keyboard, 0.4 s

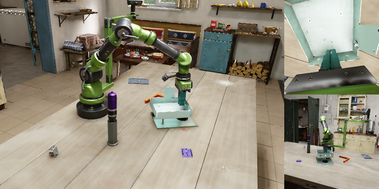R 217 500 1034, 5 100 0, -18 1 98, 6. Camera 1361, 2 41 91, 100 -4 0

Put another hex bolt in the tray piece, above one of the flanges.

> f14 x6
